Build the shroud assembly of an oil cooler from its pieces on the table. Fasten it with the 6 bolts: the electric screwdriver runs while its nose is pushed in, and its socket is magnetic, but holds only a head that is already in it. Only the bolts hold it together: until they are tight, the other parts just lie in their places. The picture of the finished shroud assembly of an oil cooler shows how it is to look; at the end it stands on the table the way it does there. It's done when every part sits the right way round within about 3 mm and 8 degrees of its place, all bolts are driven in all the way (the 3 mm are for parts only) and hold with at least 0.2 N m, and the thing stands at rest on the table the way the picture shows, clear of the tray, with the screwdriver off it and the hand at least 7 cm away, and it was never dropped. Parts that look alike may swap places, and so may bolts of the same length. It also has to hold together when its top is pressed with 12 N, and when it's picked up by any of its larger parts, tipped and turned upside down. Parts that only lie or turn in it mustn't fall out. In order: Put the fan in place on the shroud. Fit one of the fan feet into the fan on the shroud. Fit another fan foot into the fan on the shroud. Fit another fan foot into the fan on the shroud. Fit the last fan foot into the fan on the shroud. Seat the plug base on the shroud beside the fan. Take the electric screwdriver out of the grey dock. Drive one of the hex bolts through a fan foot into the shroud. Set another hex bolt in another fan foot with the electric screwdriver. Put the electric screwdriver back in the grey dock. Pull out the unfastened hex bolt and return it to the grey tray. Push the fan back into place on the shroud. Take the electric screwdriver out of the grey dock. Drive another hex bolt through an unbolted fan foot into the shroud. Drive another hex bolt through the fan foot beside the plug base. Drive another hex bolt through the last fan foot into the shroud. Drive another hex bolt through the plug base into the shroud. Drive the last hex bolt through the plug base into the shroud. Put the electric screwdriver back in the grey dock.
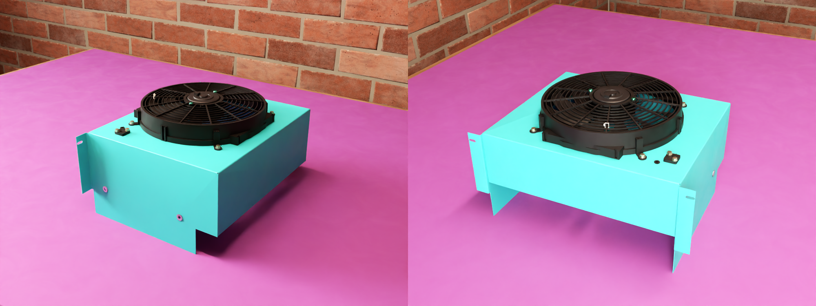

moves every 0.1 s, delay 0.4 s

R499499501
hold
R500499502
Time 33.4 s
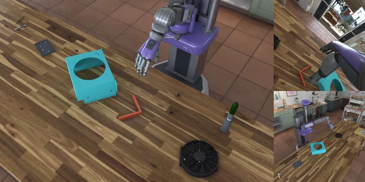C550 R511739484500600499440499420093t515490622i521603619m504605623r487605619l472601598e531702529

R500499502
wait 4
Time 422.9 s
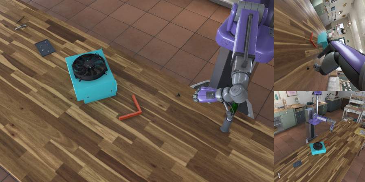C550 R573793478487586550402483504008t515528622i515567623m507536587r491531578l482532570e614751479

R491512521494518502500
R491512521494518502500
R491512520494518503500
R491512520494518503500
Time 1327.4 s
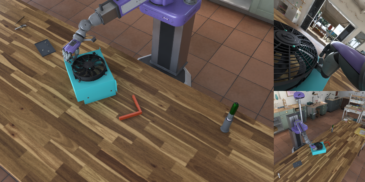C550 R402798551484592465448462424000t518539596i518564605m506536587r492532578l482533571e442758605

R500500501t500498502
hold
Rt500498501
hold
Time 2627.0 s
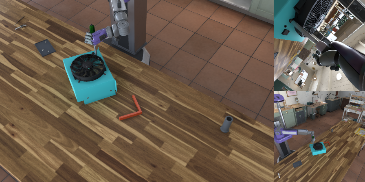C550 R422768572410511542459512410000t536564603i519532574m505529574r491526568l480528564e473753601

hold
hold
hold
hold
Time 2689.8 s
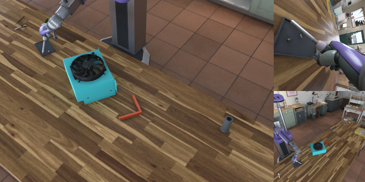C550 R346824642502589545400502501000t535564602i519532574m505529574r491526568l480528564e386770642

Rl502501493
hold
hold
hold
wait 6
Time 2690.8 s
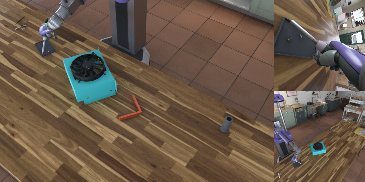C550 R346824642502589545400502501000t535564602i519532574m505529574r491526568l480528564e386770642

hold
hold
hold
hold
hold
hold
Rl502501492
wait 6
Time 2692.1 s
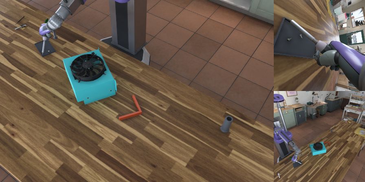C550 R346824642502589545400502501000t535564602i519532574m505529574r491526568l480528564e386770642

hold
hold
hold
hold
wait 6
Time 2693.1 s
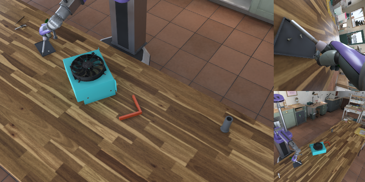C550 R346824642502589545400502501000t535564602i519532574m505529574r491526568l480528564e386770642

hold
hold
hold
hold
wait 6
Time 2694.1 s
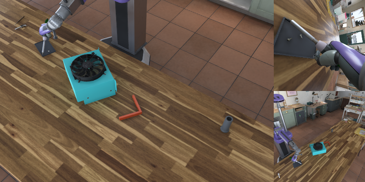C550 R346824642502589545400502501000t535564602i519532574m505529574r491526568l480528564e386770642

R501495499500499501500
R505486495501496502500
R510476489502492504500
R517468482503489505500l502500492
R522464476503487505500
R525464472502487505500
R527466469502487505500
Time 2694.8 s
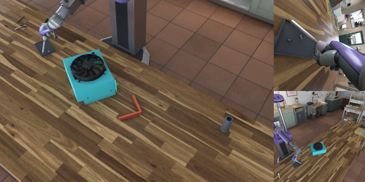C550 R347821640499589546400500497000t535564602i519532574m505529574r491526568l480528564e389767641

R528469468502488505500
R529470468502488504500
R530471468502488504500
R530473468502489504500l502501493
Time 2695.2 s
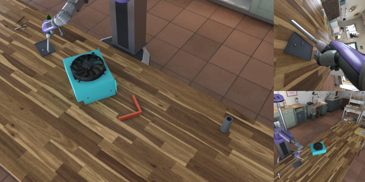C550 R356807629483586548403493479000t535564602i519532574m505529574r491526568l480528564e403758635

R530474466501489504500
R531475465501489503500
R531475465501489503500
R530475465501489504500
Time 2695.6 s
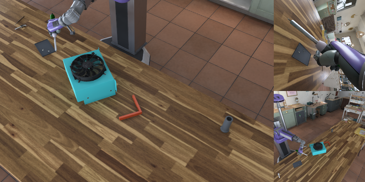C550 R368794615469582547408488462000t535564602i519532574m505529574r491526568l480528564e416750627

R530476465501490504500
R531478466502490504500
R532478465503489504500
R532480464504489505500
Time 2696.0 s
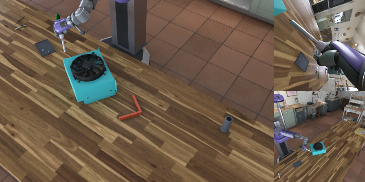C550 R380784600457579544417484447000t535564602i519532574m505529574r491526568l480528564e429744618

R532482464505489505500
R532483463506489506500
R533484463507488507500
R533485464508488508500
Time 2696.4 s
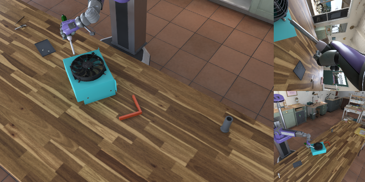C550 R393775584446574540427481434000t535564602i519532574m505529574r491526568l480528564e442740608

R533485464509488508500
R534486463509488508500
R534487463509489509500
R532489464510489510500l502501493
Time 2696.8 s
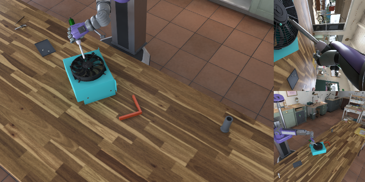C550 R406768568432564537441482422000t535564602i519532574m505529574r492526568l480528564e456738596

R531492466511488510500
R528494469511488510500
R524496474511489510500
R521498478511490511500
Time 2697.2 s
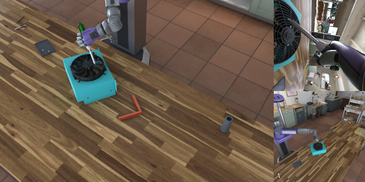C550 R420762551419549533456488411000t535564602i519532574m505529574r492526568l480528564e470738584

R517500483512491511500l502502492
R514502487511492510500
R508503493509493508500
R504502497507495506500
